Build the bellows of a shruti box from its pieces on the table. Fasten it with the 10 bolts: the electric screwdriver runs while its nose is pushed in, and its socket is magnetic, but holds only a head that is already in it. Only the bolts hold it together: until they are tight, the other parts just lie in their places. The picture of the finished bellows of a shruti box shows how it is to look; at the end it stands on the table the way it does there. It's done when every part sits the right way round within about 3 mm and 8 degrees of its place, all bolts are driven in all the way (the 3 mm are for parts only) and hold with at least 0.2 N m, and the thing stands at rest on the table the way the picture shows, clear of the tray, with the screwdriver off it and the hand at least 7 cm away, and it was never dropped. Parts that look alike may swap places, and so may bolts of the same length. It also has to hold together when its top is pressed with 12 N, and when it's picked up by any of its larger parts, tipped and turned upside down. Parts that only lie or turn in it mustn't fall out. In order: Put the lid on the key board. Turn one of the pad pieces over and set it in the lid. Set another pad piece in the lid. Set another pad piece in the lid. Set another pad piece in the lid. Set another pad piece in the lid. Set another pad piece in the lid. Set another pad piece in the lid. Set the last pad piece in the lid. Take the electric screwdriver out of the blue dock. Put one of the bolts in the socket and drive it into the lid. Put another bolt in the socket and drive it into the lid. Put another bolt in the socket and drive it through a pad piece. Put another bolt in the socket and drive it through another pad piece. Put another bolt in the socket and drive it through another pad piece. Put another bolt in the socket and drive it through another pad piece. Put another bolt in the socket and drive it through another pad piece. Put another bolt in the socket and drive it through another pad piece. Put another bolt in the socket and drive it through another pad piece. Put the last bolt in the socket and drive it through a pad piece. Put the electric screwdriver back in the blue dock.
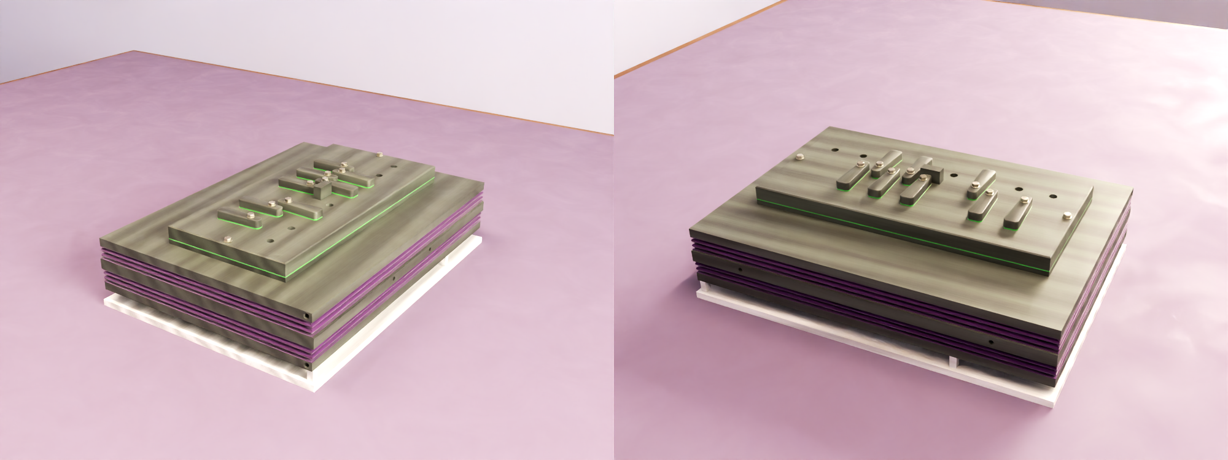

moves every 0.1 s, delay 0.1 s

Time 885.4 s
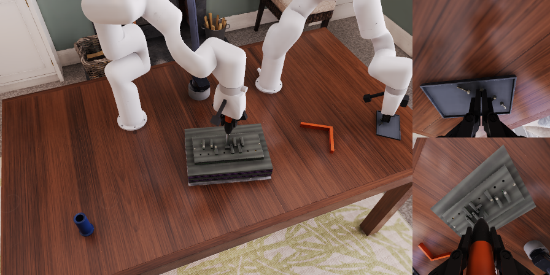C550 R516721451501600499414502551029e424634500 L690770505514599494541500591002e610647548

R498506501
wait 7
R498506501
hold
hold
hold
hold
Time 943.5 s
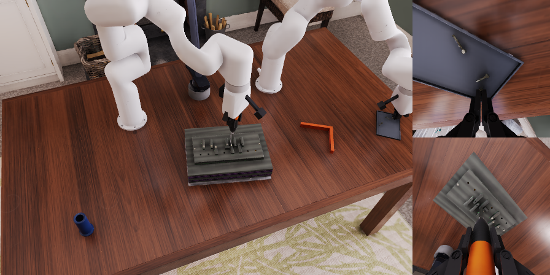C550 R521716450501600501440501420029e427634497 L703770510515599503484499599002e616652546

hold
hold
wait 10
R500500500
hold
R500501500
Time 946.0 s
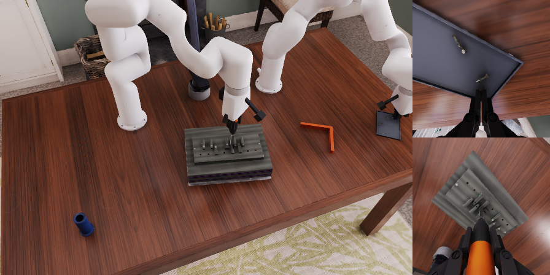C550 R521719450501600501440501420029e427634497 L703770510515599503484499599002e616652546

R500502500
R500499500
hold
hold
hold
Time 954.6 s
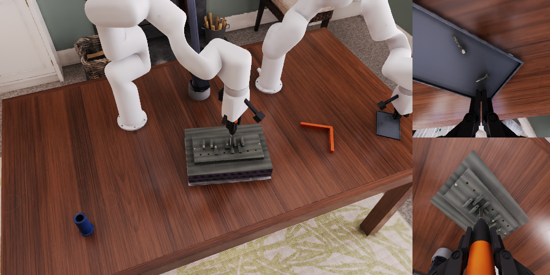C550 R520720450502600501440501420029e427634497 L703770510515599503484499599002e616652546

hold
hold
hold
hold
hold
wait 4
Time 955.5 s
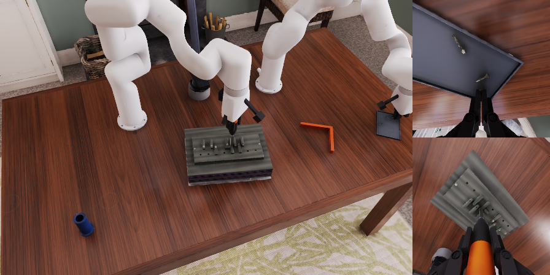C550 R520720450502600500440501420029e427634497 L703770510515599503484499599002e616652546

hold
hold
hold
hold
hold
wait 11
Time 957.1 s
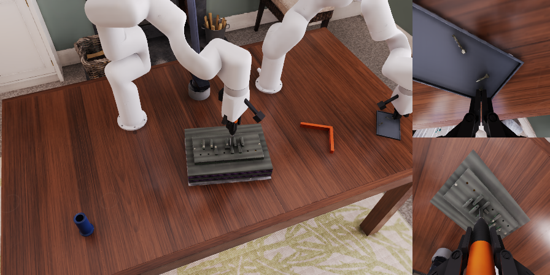C550 R520720450502600500440501420029e427634497 L703770510515599503484499599002e616652546

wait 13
R498505500
hold
R498506501
hold
hold
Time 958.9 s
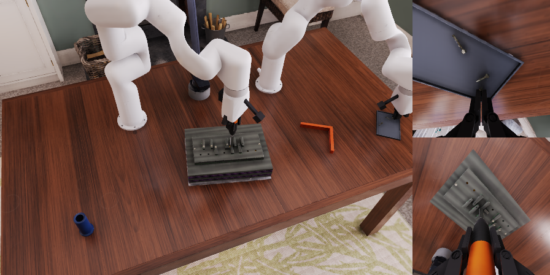C550 R520721450502600501440502420029e427634497 L703770510515599503484499599002e616652546

hold
hold
R498506501
hold
hold
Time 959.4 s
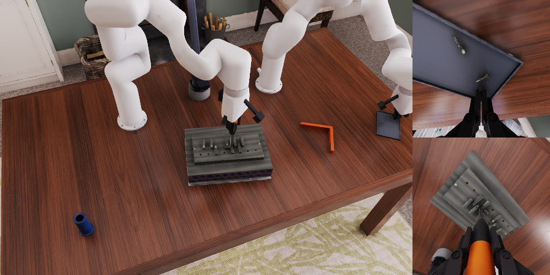C550 R520721450502600500440501420029e427634497 L703770510515599503484499599002e616652546

hold
R499506501
hold
hold
R498505501
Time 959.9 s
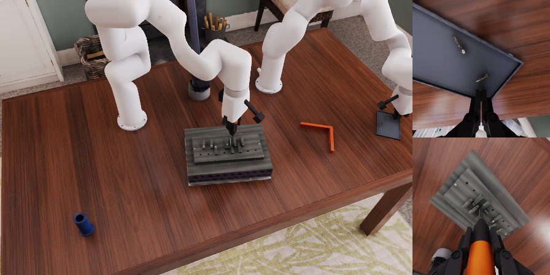C550 R520721450501600501440501420029e427634497 L703770510515599503484499599002e616652546

R498506501
hold
hold
hold
hold
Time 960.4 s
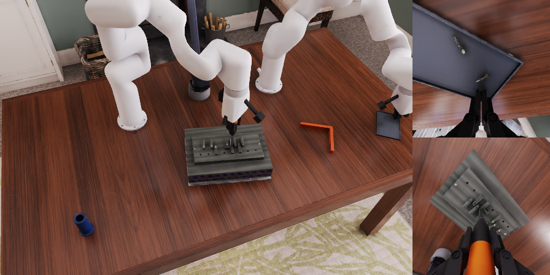C550 R520721450502600500441501419029e427634497 L703770510515599503484499599002e616652546

hold
R498506501
hold
hold
hold
hold
hold
hold
R498507501
hold
R498506501
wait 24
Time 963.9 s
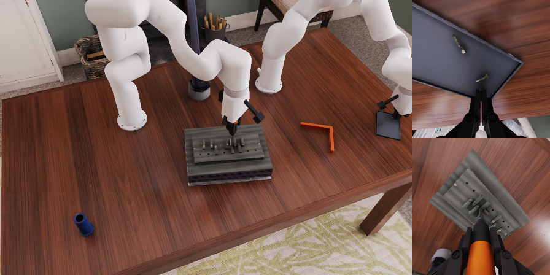C550 R520721450502600500440501420029e427634497 L703770510515599503484499599002e616652546

hold
hold
hold
hold
hold
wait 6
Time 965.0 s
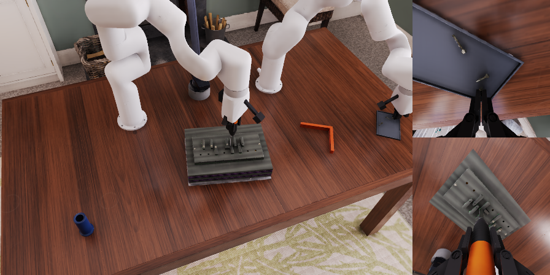C550 R520721450502600500440501420029e427634497 L703770510515599503484499599002e616652546

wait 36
L500499500
R499504500 L499497500
R500501500 L496490499500500501500
R501498500 L490484497499500502500
R500493499 L480479492498499504500
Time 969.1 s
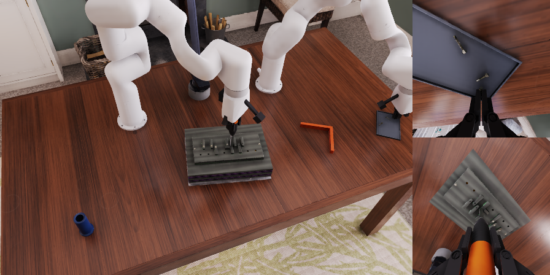C550 R521721450501600501440501420029e427634497 L702768510515599503484499599002e615651546

R500488498 L466481487497499508500
R500477492 L456483482496499510500
R500470484 L452486481496498512500
R500467478499500500500 L448489480496498513500
R499468476 L447490479496498513500
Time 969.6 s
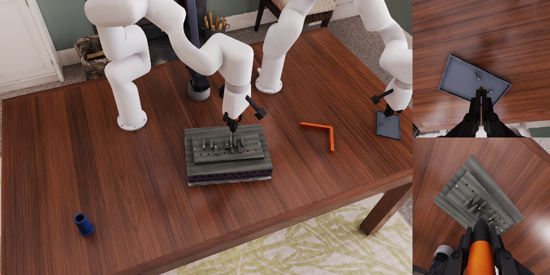C550 R521713447501600501440501420029e427634497 L685759503502600498482503598002e606644549

R500474480 L446491479496498513500
R499482486 L444491479496499513500
R500492495 L446489480496499513500
L445487480496498514500
L448487480496498513500
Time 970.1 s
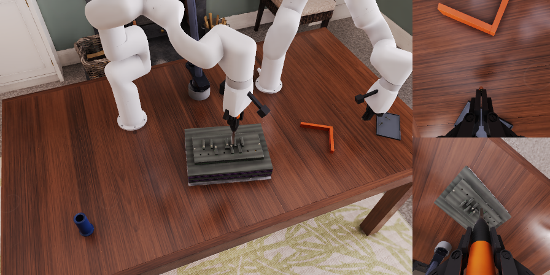C550 R520702438501600500441501420029e428635494 L657754491481598490478506597002e595639550

R500500500 L445489479496499513500
L445490478496499513500
L447489479496498513500
R500499500 L447489478496498513500
L447492478496499513500
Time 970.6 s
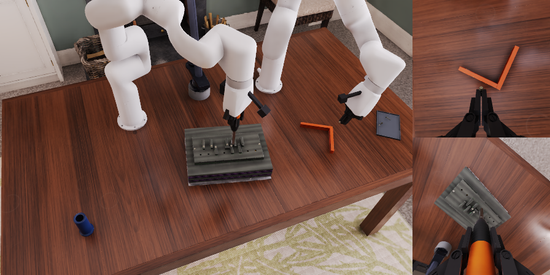C550 R520702438501600500440501420029e429635494 L630748480460590482473507596002e586636551

L447492479496499513500
L450492482496499513500
L450491482496498513500
L448493482497498514500
L446494480497499513500
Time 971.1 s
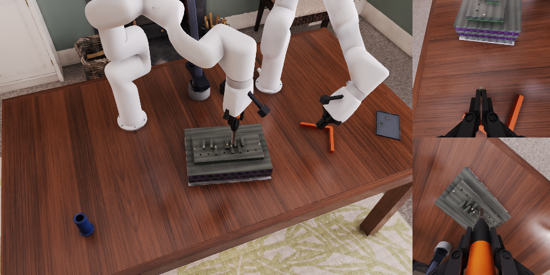C550 R520702438501600500440501420029e429635494 L603743470442578476470507595002e581635551

L447495481497499513500
L448497480496499513500
L450498479496498513500
L450498479497499513500
L450496479497499512500
